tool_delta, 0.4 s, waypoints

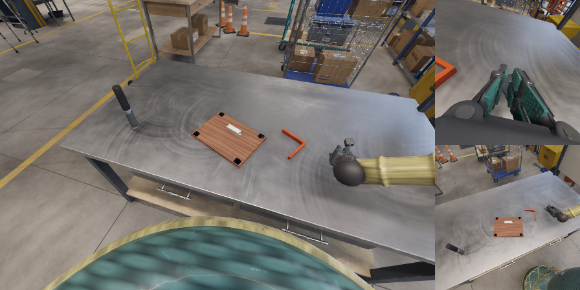R 512 588 449, 46 52 72, 84 1 -55, 12. Camera 664, 0 77 64, 100 0 0

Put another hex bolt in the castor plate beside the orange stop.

R503545508448501530500
